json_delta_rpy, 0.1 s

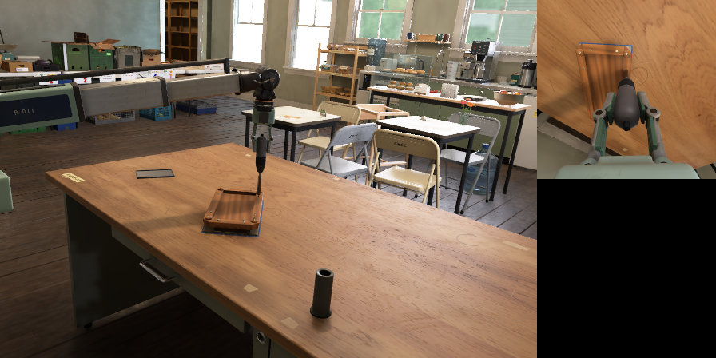R 876 -261 216, 0 0 -100, 74 -67 0, 34. Base. Camera -147 -1303 578, 68 66 -31, 71 -70 6

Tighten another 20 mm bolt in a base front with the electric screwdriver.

{"arm": {"position": {"x": 0.0, "y": 0.0, "z": -1.1}, "grip": 0.25}}
